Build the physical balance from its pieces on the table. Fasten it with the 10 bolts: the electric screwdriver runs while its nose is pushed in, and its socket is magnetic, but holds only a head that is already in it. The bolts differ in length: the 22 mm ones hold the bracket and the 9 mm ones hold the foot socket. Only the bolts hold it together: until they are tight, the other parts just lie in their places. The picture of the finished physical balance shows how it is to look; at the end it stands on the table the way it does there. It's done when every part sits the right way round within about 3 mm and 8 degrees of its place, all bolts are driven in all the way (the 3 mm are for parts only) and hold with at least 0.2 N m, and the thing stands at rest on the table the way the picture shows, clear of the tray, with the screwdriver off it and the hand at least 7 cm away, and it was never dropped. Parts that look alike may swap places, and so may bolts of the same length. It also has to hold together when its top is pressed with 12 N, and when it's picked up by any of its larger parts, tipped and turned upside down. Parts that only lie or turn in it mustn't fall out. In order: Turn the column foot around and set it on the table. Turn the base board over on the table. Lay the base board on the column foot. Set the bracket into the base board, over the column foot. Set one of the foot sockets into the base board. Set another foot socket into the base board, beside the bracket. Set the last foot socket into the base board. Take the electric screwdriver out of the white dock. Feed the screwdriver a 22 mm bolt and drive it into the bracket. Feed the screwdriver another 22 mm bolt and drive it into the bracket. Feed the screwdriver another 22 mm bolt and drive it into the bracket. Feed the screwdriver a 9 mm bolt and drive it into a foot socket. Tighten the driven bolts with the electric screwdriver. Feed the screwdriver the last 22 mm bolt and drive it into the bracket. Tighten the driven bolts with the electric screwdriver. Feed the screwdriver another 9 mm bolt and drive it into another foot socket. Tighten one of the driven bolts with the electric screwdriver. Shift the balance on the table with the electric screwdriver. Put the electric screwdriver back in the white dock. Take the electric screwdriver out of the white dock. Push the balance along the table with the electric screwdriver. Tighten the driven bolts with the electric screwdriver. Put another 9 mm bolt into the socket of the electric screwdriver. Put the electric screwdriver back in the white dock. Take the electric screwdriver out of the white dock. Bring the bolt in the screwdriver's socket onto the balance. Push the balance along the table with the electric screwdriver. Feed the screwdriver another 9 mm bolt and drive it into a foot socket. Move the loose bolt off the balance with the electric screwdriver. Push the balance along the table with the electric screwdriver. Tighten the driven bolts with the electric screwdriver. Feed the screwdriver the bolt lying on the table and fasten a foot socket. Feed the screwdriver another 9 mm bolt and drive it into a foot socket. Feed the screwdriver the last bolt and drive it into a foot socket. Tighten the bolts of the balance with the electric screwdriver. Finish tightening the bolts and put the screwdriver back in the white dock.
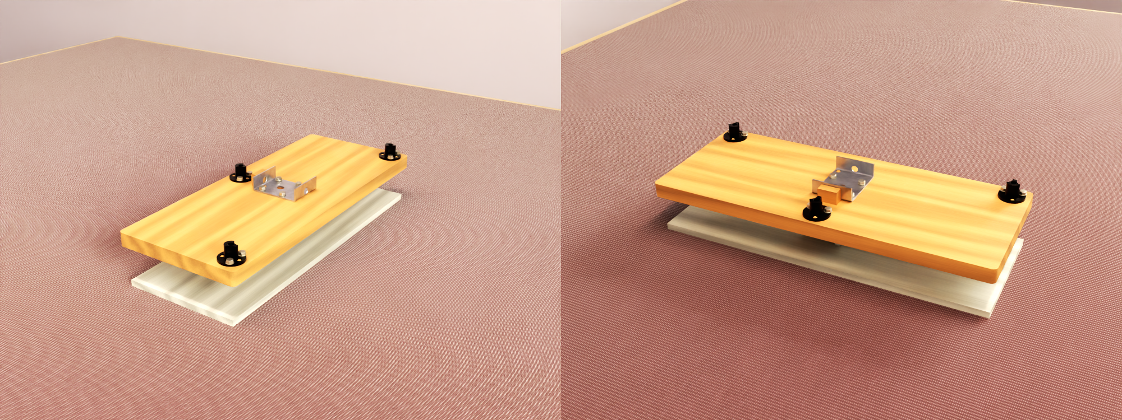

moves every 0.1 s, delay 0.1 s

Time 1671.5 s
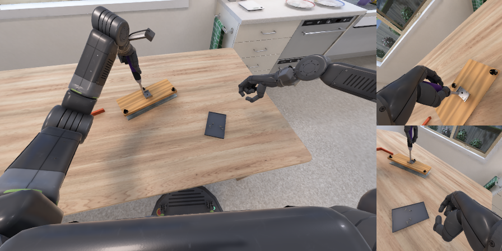C558 R560600345472595485447498585002t517535606i518559607m506543574r490540566l478539560e628542268 L440589376494600493525495403008t532460619i522436625m505436624r489458556l478458550e413578297 E497553

L500508497t487481492
L499509497t487480492m500516494
Lt486479491i497516494
L498510497
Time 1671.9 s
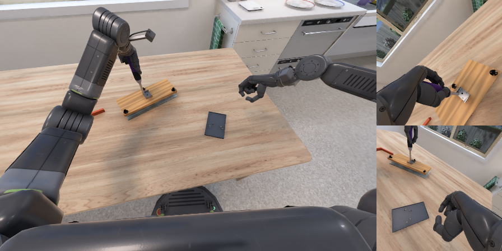C558 R560600345472595485447498585002t517535606i518559607m506543574r490540566l478539560e628542268 L441589376493600494524496403008t531461620i524439625m506437625r489457556l478458550e413579297 E497553

L498511497t486479490
Lt485479490i498515494
hold
Lt490479491m500515493
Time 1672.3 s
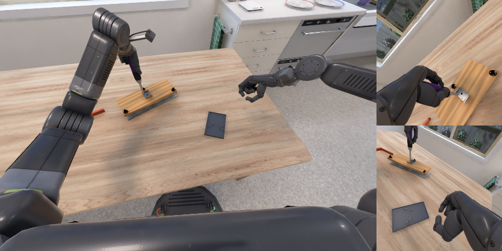C558 R559598346472595485447498585002t517535606i518559607m506543574r490540566l478539560e627540269 L441587377494600495524496403008t530461620i523439625m505437625r489457556l478458550e412577298 E497553

hold
Li498514495
hold
hold
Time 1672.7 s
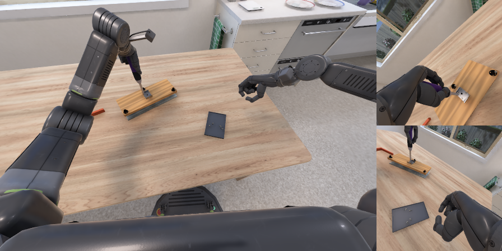C558 R560600345472595485447498585002t517535606i518559607m506543574r490540566l478539560e628542268 L441589376494600495524496403008t530461620i523439625m506437625r489457556l478458550e413579297 E497553

Lt489480492m500514494e505508498
L497508497t489482493i499513495m500513494
L498505497t489483494i499512496
L498502497t489484494m500512495
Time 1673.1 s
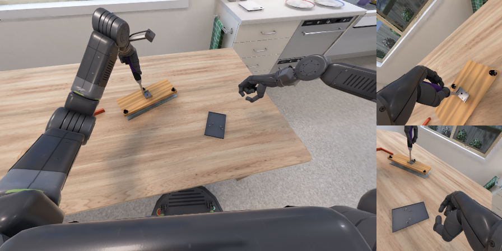C558 R559598346472595485447498585002t517535606i518559607m506543574r490540566l478539560e627540269 L440587377494600494524496403008t531461621i524439625m505436625r489457556l478458550e414578298 E497553

L498500497i498511496
L498500496t488485494
hold
L498502497t488486495
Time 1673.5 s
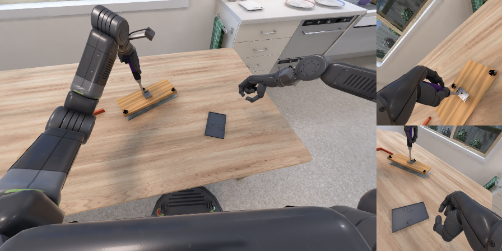C558 R562604348472595485446498584002t517535606i518559607m506543574r490540566l478539560e631545272 L443591378494600494525495403009t530461621i524439625m505436625r489457556l478458551e417583300 E497553

hold
hold
Lt493489496i498508497m500509496
Lt497496499i499503499m500503499
